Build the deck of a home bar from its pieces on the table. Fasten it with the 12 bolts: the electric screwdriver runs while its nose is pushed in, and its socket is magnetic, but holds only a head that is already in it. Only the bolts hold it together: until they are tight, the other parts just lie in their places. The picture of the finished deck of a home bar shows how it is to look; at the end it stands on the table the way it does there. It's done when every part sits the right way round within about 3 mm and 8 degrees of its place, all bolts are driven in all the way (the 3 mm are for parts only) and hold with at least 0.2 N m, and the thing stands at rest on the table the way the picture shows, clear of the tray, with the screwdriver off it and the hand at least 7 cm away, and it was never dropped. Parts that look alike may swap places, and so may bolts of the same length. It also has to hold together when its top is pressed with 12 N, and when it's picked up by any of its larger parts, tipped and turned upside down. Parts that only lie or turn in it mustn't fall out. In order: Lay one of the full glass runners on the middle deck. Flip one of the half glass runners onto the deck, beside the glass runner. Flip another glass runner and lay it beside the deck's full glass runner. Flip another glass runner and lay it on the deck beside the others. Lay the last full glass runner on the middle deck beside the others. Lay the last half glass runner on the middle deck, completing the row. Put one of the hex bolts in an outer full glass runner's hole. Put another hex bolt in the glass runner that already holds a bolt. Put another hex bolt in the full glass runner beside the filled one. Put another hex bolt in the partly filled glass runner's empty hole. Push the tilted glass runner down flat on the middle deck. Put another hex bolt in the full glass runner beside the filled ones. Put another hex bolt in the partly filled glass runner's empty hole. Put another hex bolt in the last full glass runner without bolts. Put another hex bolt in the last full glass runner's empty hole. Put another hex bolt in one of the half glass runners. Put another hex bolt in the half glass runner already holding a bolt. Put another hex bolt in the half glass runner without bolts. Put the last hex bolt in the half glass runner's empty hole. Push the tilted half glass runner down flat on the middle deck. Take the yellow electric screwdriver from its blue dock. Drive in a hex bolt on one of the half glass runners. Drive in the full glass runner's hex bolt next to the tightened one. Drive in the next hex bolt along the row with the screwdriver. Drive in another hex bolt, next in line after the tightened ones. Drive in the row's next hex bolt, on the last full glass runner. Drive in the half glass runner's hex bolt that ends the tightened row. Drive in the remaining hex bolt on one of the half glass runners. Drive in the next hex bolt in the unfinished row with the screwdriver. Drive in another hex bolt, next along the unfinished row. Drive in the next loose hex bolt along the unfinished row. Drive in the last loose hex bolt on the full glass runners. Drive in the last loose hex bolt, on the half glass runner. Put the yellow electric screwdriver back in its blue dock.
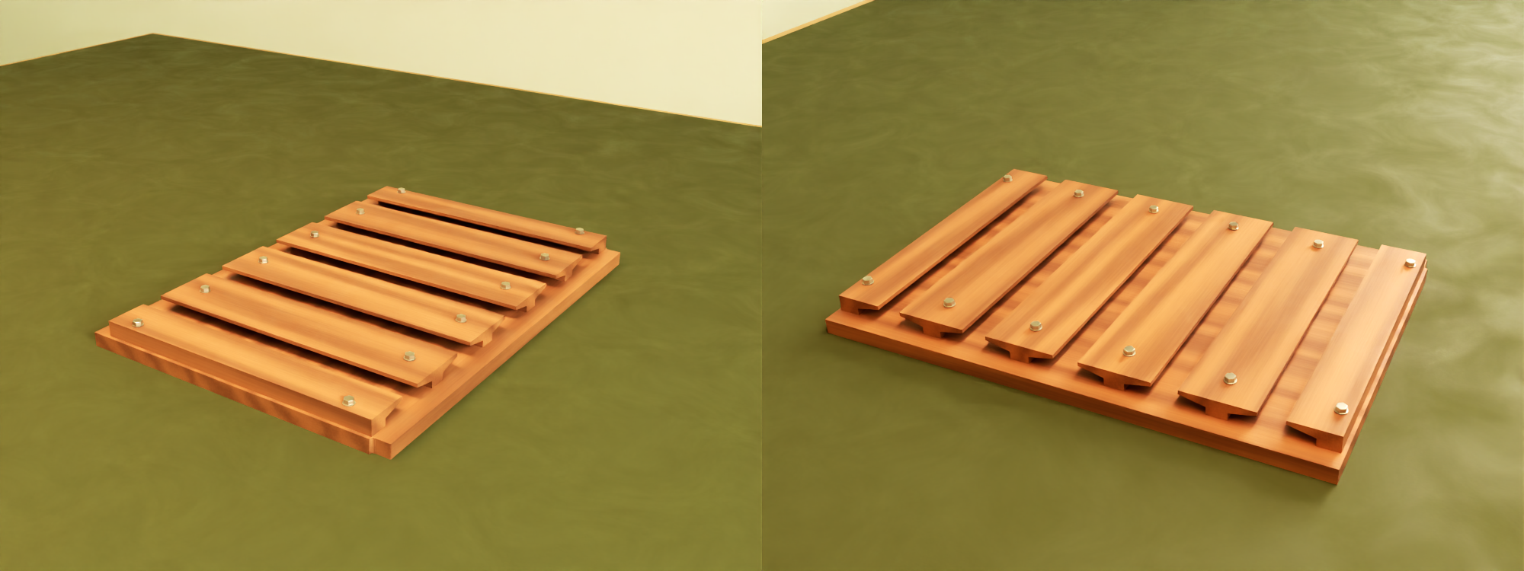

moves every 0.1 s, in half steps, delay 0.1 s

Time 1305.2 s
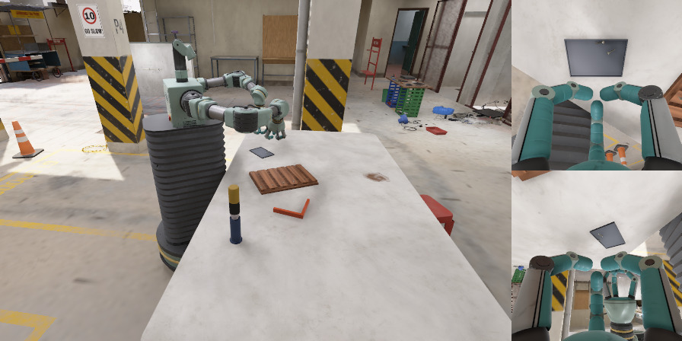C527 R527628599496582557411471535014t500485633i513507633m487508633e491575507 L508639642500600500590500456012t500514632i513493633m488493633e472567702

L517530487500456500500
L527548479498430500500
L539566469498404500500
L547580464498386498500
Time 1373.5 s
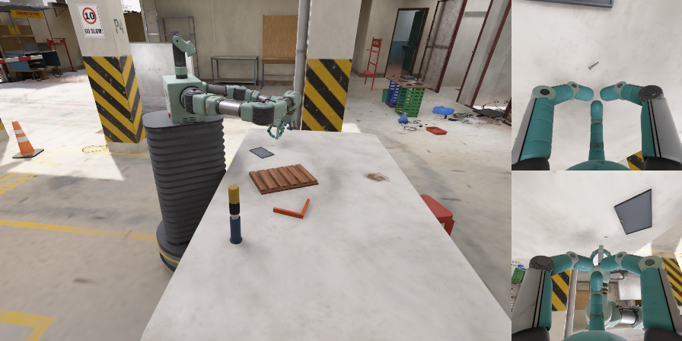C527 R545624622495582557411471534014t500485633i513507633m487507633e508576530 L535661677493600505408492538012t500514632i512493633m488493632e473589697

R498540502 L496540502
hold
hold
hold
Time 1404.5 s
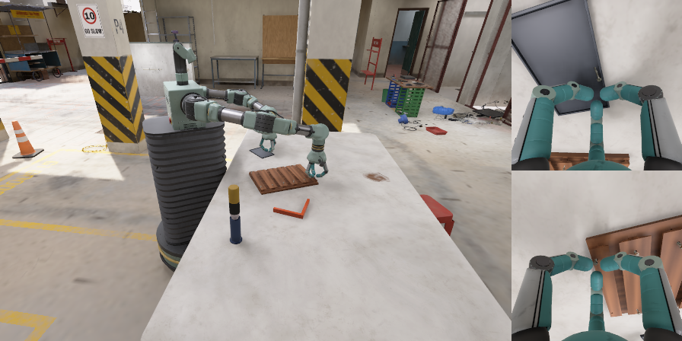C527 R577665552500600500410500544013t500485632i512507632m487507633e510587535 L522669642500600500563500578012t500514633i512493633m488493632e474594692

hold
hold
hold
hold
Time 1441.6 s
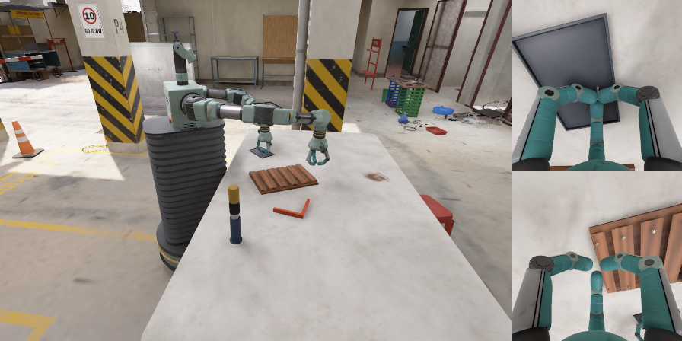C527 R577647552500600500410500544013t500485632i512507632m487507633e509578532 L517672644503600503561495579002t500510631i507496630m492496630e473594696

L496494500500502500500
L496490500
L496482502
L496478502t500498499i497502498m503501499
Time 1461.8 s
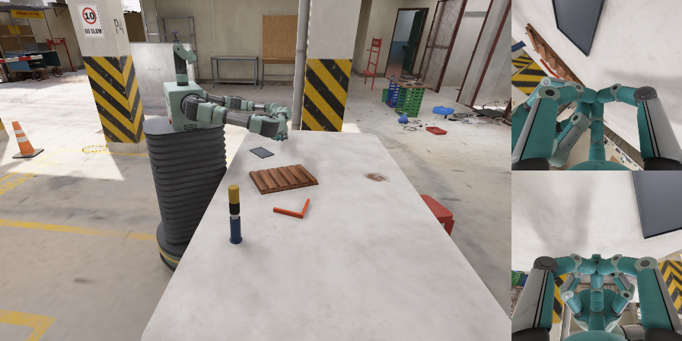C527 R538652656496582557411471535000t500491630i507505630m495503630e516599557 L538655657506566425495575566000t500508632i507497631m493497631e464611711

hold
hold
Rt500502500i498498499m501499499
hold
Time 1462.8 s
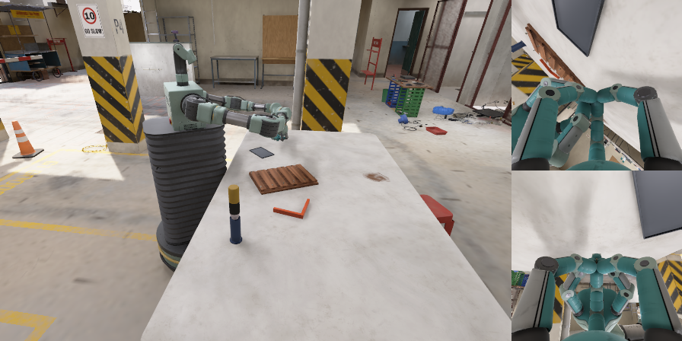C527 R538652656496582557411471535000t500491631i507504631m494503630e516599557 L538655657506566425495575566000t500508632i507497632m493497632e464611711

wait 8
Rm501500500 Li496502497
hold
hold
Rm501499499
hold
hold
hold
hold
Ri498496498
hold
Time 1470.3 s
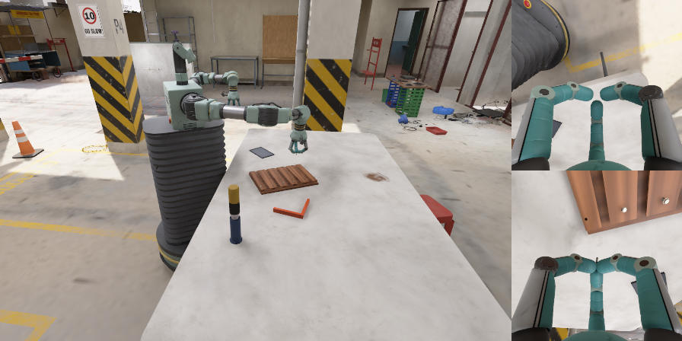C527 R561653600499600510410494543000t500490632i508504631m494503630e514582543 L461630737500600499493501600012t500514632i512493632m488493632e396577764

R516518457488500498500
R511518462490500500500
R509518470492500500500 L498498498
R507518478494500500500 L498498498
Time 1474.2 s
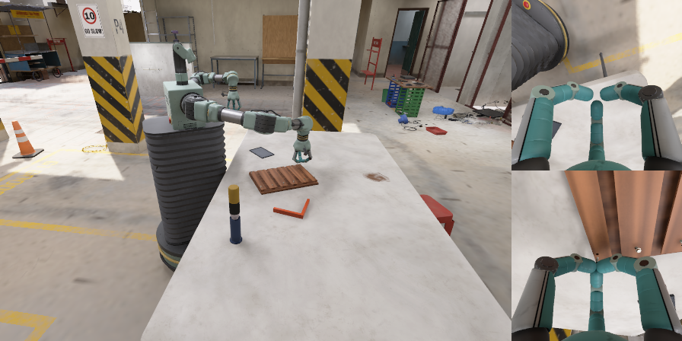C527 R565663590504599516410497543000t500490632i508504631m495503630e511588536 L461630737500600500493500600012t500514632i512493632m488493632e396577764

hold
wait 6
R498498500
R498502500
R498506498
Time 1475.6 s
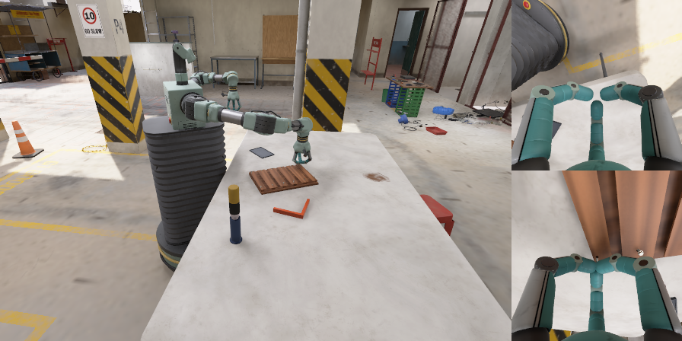C527 R565664590504599516410497543000t500490632i507503631m495503630e511589536 L461630737500600500493500600012t500514632i512493632m488493632e396577764

Rt500503498i497499499m502499499
Rm503498500
R498500500i497500499m503498499
Rt500503498i496499498m504498498
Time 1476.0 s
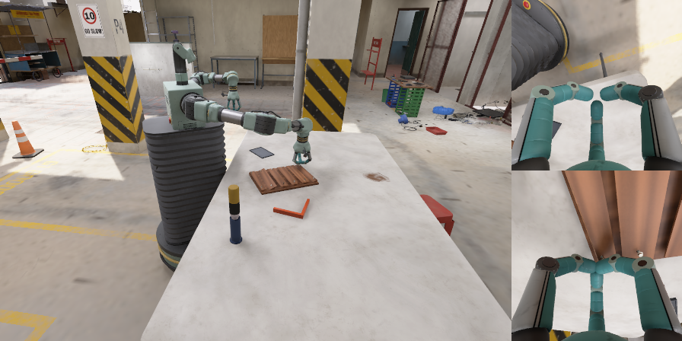C527 R565665590504599516410497543000t500492631i506502631m494503630e511589536 L461630737500600500493500600012t500514632i512493632m488493632e396577764

Rt500504498i495498497m505497497
R498494500
R498498500t500505497i494497496m506496496
Rt500505497i493497495m507496495
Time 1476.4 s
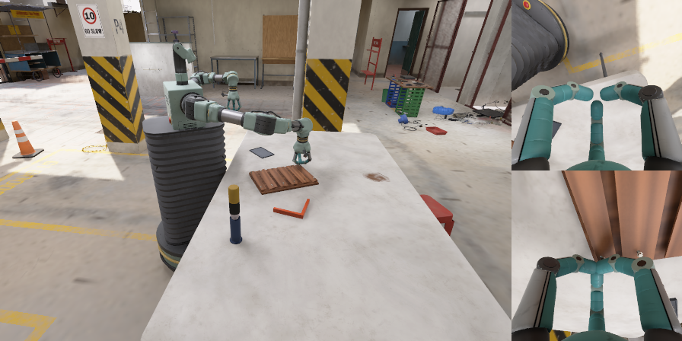C527 R565665590504599516410497543000t500493631i506502631m495503631e511589536 L461630737500600500493500600012t500514632i512493632m488493632e396577764

hold
Rt500505497i492497495
Rm507495495
Rt500505497
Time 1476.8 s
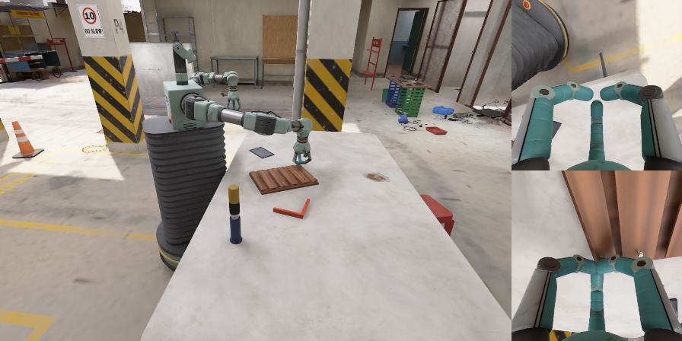C527 R565665590504599516410497543000t500493631i506502631m495503631e511589536 L461630737500600500493500600012t500514632i512493632m488493632e396577764

R498494498t500506496
R498490498i492496494m508495494
R498486498t500506496
R498482498
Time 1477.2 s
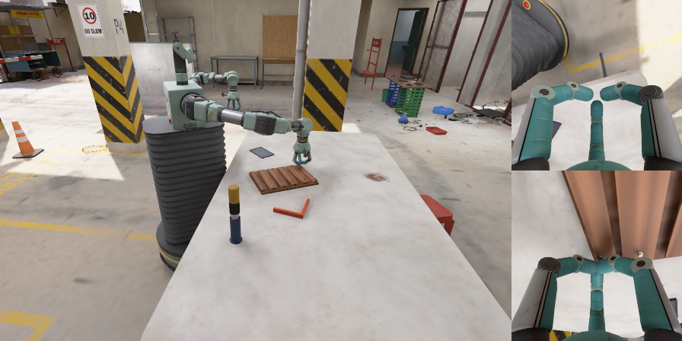C527 R565665590504599516410497543000t500493632i505502632m495503631e511589536 L461630737500600500493500600012t500514632i512493632m488493632e396577764

R498482498
R498482498
R500486498
R500490498
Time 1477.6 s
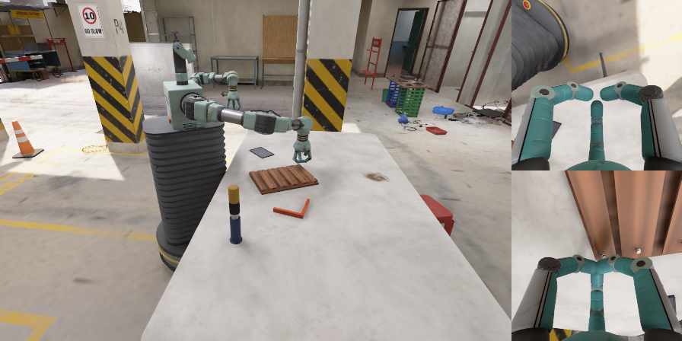C527 R565662590504599516410497543000t500493632i505502632m495503631e511588536 L461630737500600500493500600012t500514632i512493632m488493632e396577764

hold
hold
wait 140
R498494500
R498492500
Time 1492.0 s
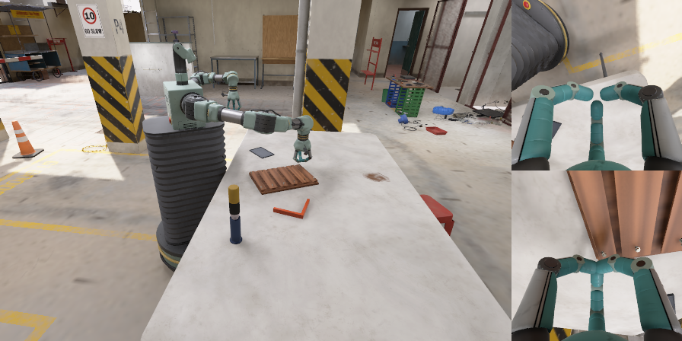C527 R565662590504599516410497543000t500493632i505502632m495503631e511588536 L461630737500600500493500600012t500514632i512493632m488493632e396577764

R496486500
R496478500
R498470498500504500500
R498464496500510502500
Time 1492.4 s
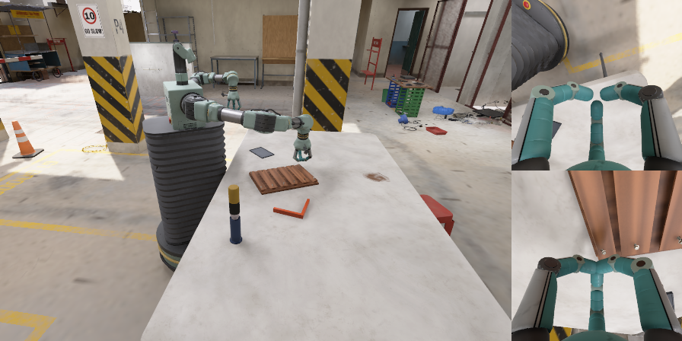C527 R565660590504599516410497543000t500493632i505502632m495503631e511587535 L461630737500600500493500600012t500514632i512493632m488493632e396577764

R500462492502522504500
R504464488504542504500
R509466484506564508500
R513472480508586510500
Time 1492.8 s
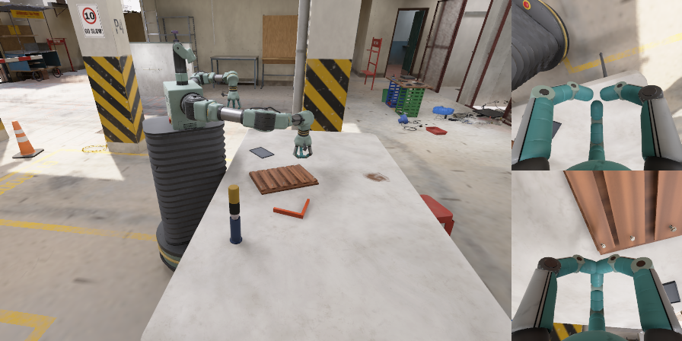C527 R566655589504599516416495554000t500493632i505502632m495503631e510584534 L461630737500600500493500600012t500514632i512493632m488493632e396577764

R517476477510600512500
R517480475512610512500
R517480473511616514500
R517480473511618514500
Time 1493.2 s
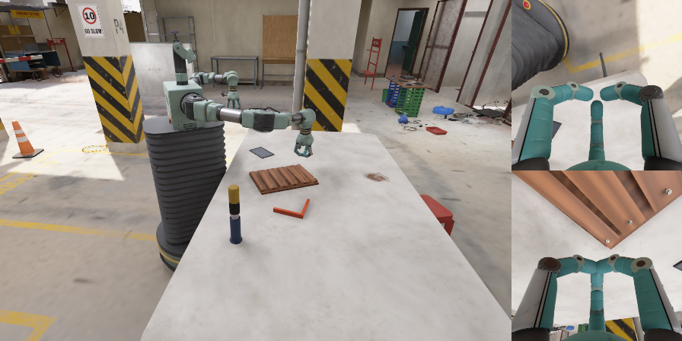C527 R569651586507598518454487588000t500493632i505502632m495503631e509584532 L461630737500600500493500600012t500514632i512493632m488493632e396577764

R517478475511618514500
R517478475511618514500
R515480475511616514500
R515482475510608512500
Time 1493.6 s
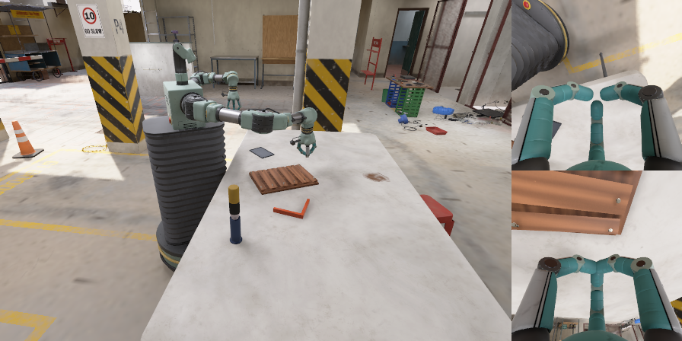C527 R571648582511598518515481597000t500493632i505502632m495503631e508585530 L461630737500600500493500600012t500514632i512493632m488493632e396577764

R513484478508592512500
R511486482506570508500
R506490488506548506500
R502494494502528502500
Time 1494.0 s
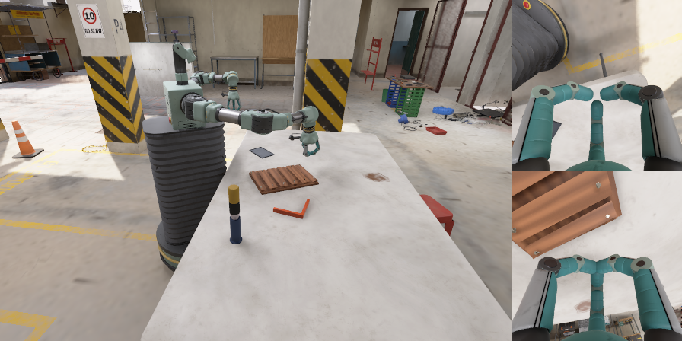C527 R574646579513598516558479578000t500493632i505502632m495503631e508585529 L461630737500600500493500600012t500514632i512493632m488493632e396577764

hold
hold
hold
hold
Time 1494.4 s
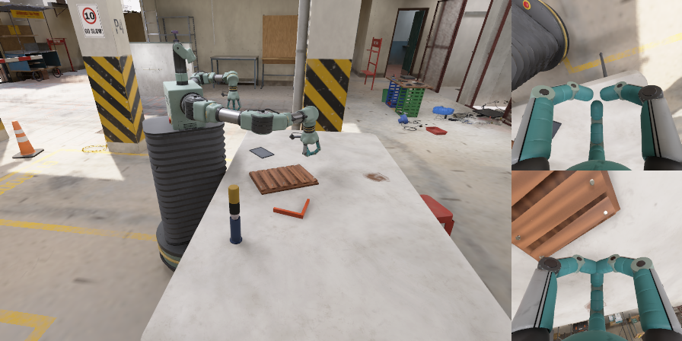C527 R574646578514598515565479573000t500493632i505502632m495503631e508585529 L461630737500600500493500600012t500514632i512493632m488493632e396577764

R498496500
hold
Rt500498503i498500502m501499502
Rt500480514i519512516m480511516
Rt500453519i547528519m457525520
Rt500440512i553531513m444532512
Rt500453503i540524502m459524503
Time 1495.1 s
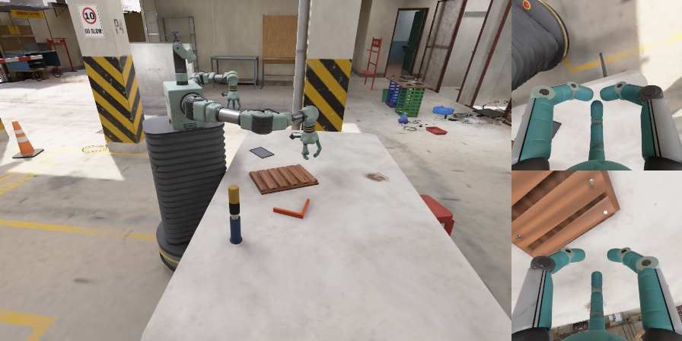C527 R574646578514598515565479573060t500461650i533519651m468519650e508585529 L461630737500600500493500600012t500514632i512493632m488493632e396577764

Rt500469496i526515496m473515496
Rt500484496i516509495m485509495
Rm491505497
Rt500496499
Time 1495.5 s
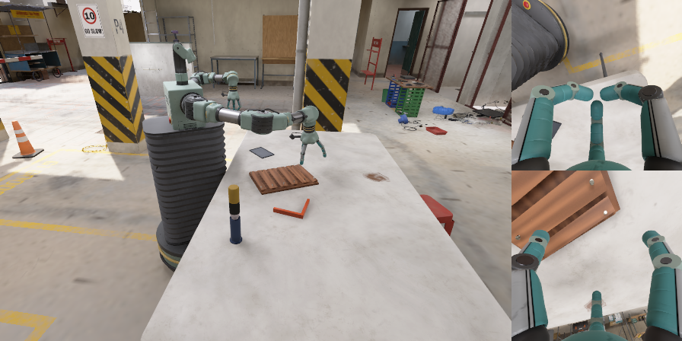C527 R574646578514598515565479573142t500420647i568539648m432539648e508585529 L461630737500600500493500600012t500514632i512493632m488493632e396577764

Rt500512500i494497500m506496500
Rt500515500i489494500m510494500
Rm509495499
Rt500507499i491495499m508496499
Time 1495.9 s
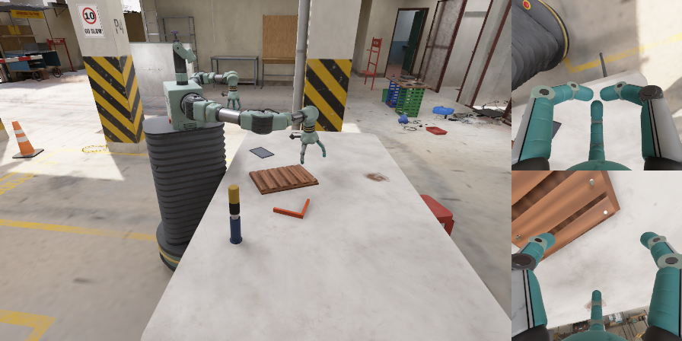C527 R574646578514598515565479573126t500431647i562536647m438536647e508585529 L461630737500600500493500600012t500514632i512493632m488493632e396577764

Rt500504500i491495500m509495500
Rt500504500i490494500m510494500
Rt500505500i490494500m510494500
Rt500507500i496498500m504498500
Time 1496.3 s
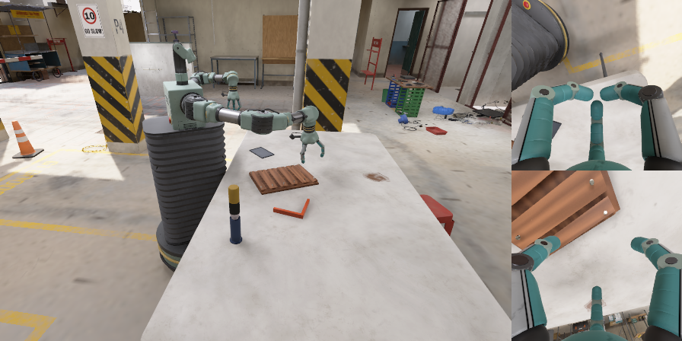C527 R574646578514598515565479573105t500437647i551530647m448530647e508585529 L461630737500600500493500600012t500514632i512493632m488493632e396577764

Rt500508500i496498500m504498500
Rt500502500i499499500m501499500
Rt500505500i486492499m514492499
Rt500519498i470483493m531482493
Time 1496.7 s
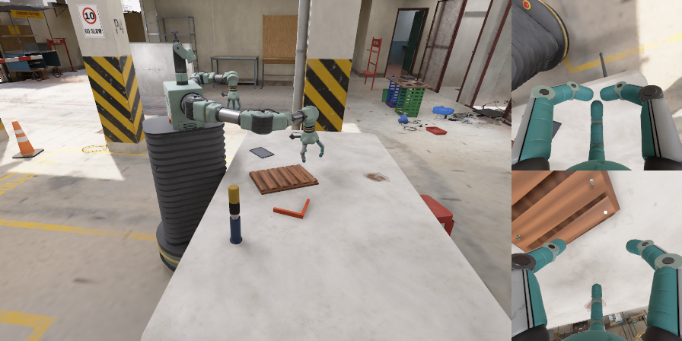C527 R574646578514598515565479573094t500443647i547527647m453527647e508585529 L461630737500600500493500600012t500514632i512493632m488493632e396577764

Rt500535493i457475483m543475483
Rt500497500i511506501m489506501
hold
hold
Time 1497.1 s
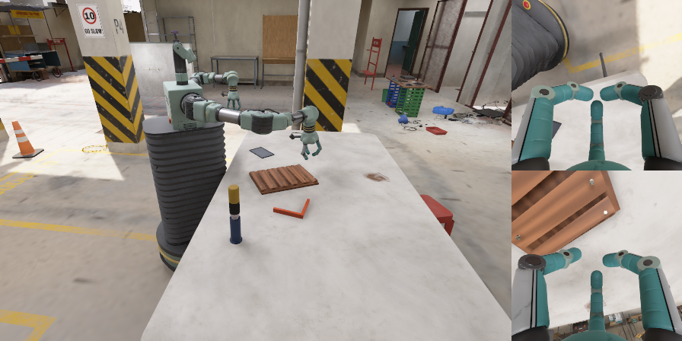C527 R574646578514598515565479573048t500460646i524514643m475514643e508585529 L461630737500600500493500600012t500514632i512493632m488493632e396577764

Rt500493500
hold
Ri502501500
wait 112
R498500504
R498504510
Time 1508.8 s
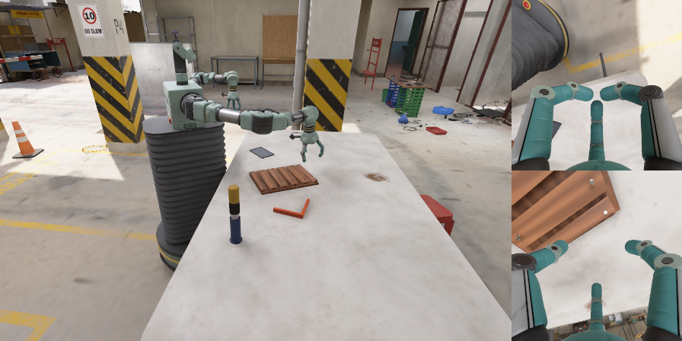C527 R574646578514598515565479573089t500447646i546526647m454526647e508585529 L461630737500600500493500600012t500514632i512493632m488493632e396577764

R495514522502500500500
R495522534
R494530544e515512531
R494534550
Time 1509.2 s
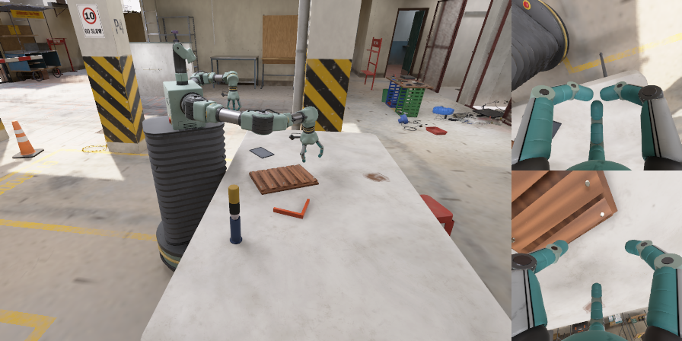C527 R574648581514598516565479573089t500447646i546526647m454526647e508586530 L461630737500600500493500600012t500514632i512493632m488493632e396577764

R494536552
R492536550
R492534544
R495530536
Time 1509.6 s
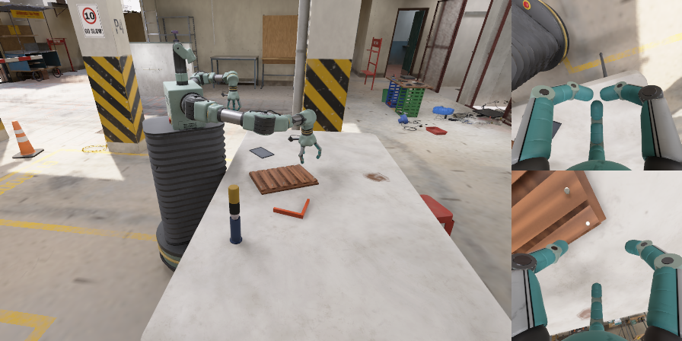C527 R573654588514598516565479573089t500447646i546526647m454526647e510588535 L461630737500600500493500600012t500514632i512493632m488493632e396577764

R495526526
R497522514
R498518506
R500512502
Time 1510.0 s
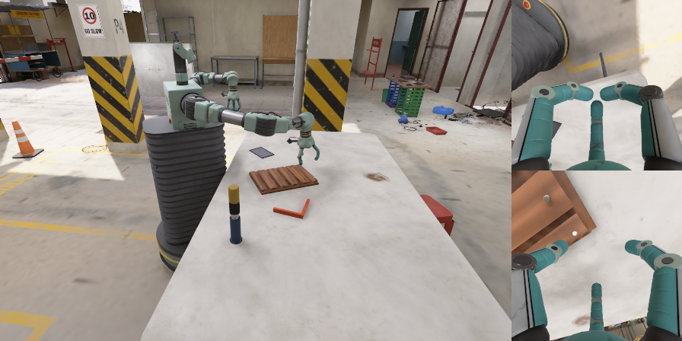C527 R573658593514598516565479573089t500447646i546526647m454526647e511591538 L461630737500600500493500600012t500514632i512493632m488493632e396577764

R498508500
hold
hold
hold
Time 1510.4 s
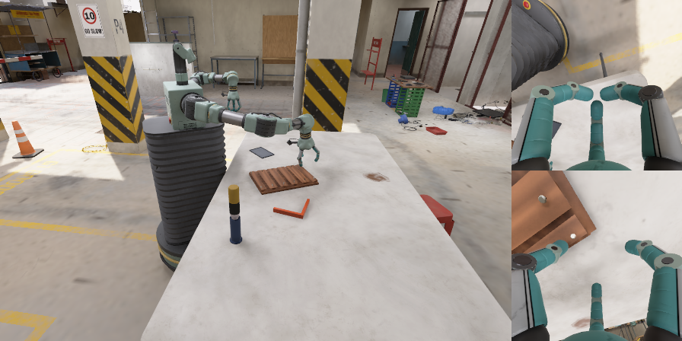C527 R573660593514598516565479573089t500447646i546526647m454526647e511592539 L461630737500600500493500600012t500514632i512493632m488493632e396577764

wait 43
R498500500
R498502502
R498504502
R498504502
R498504500
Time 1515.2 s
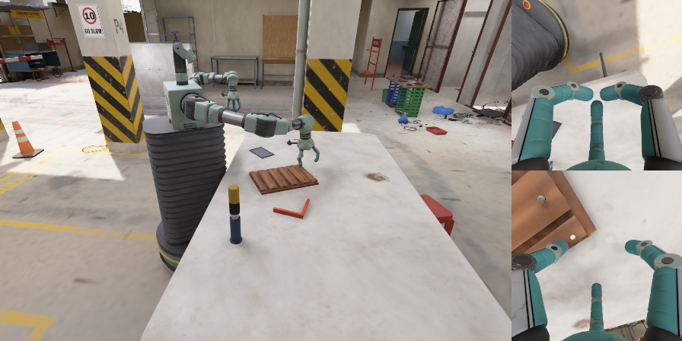C527 R573661594514598516565479573089t500447646i546526647m454526647e511592539 L461630737500600500493500600012t500514632i512493632m488493632e396577764

hold
hold
hold
hold
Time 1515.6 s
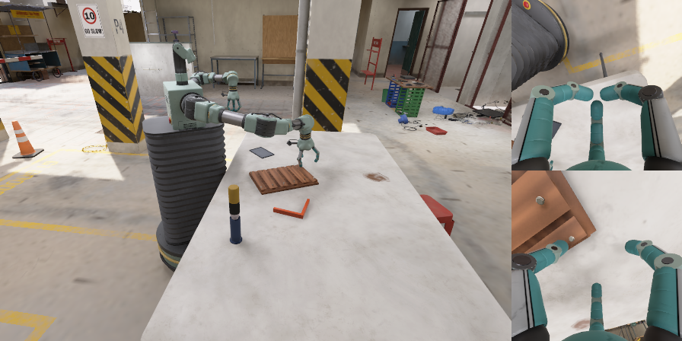C527 R573661594514598516565479573089t500447646i546526647m454526647e512593539 L461630737500600500493500600012t500514632i512493632m488493632e396577764

hold
hold
hold
hold
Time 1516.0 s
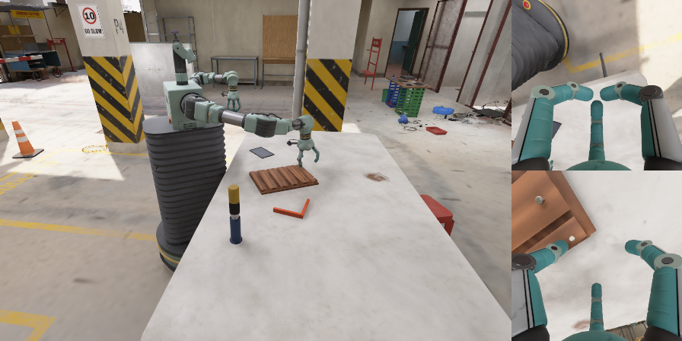C527 R573662594514598516565479573089t500447646i546526647m454526647e512593539 L461630737500600500493500600012t500514632i512493632m488493632e396577764

hold
Rt500500501
hold
hold
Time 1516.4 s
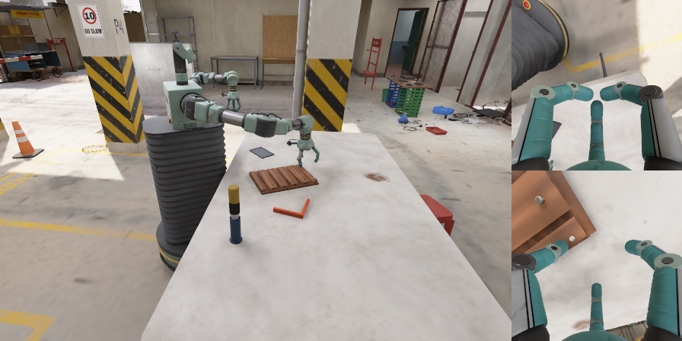C527 R573661594514598516565479573089t500447646i546526647m454526647e512593539 L461630737500600500493500600012t500514632i512493632m488493632e396577764

hold
hold
hold
R496502500
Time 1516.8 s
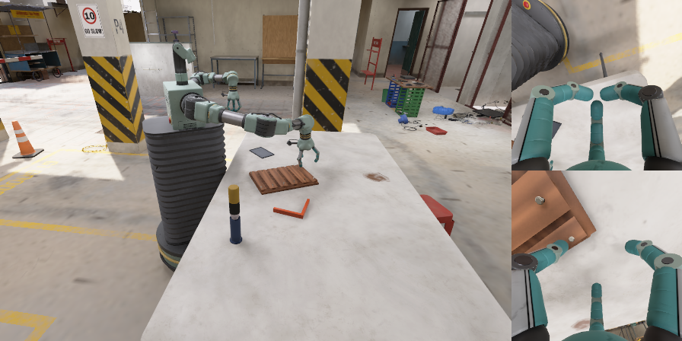C527 R573661594514598516565479573089t500447647i546526647m454526647e512593539 L461630737500600500493500600012t500514632i512493632m488493632e396577764

hold
R496502502
hold
hold
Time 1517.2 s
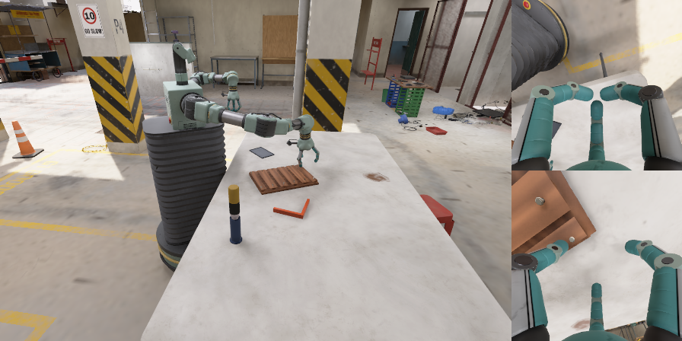C527 R573661594514598515565479573089t500447647i546526647m454526647e512593539 L461630737500600500493500600012t500514632i512493632m488493632e396577764

Rt500500499
hold
hold
hold
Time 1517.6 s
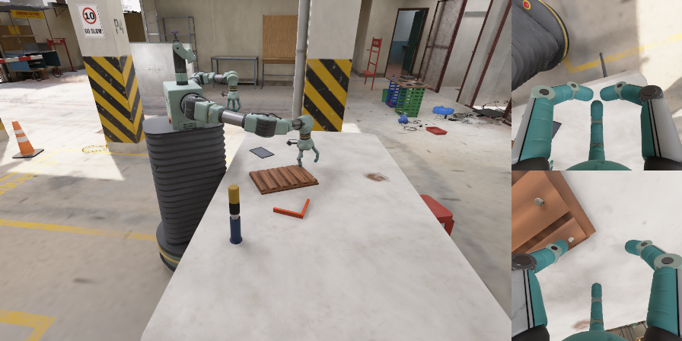C527 R573662594514598515565480573089t500447646i546526647m454526647e512593539 L461630737500600500493500600012t500514632i512493632m488493632e396577764

hold
Rt500501501
hold
R498500500
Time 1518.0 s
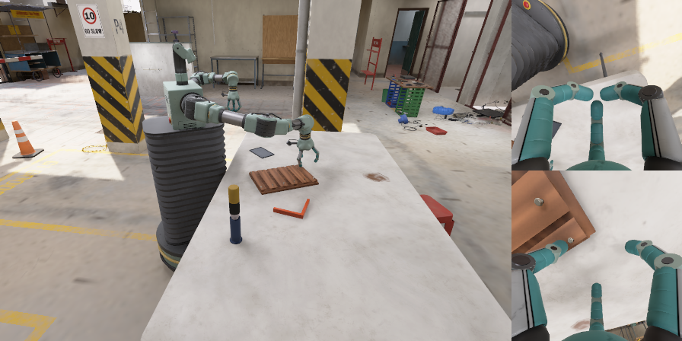C527 R573662594514598516565479573090t500447646i546526647m454526647e512593539 L461630737500600500493500600012t500514632i512493632m488493632e396577764

hold
hold
hold
hold
